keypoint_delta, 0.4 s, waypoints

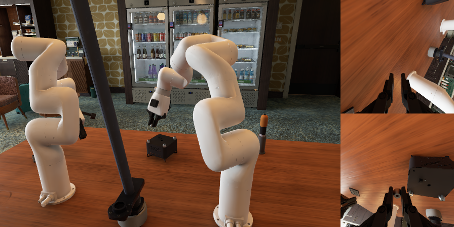R -97 426 1100, -34 93 -15, 80 20 -57, 16. L -462 470 1065, 45 72 -53, 49 -70 -52, 15. Camera 582, -1 33 94, 100 2 0

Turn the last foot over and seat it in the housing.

R491497483564522517552510531 L475497491434532495426520501
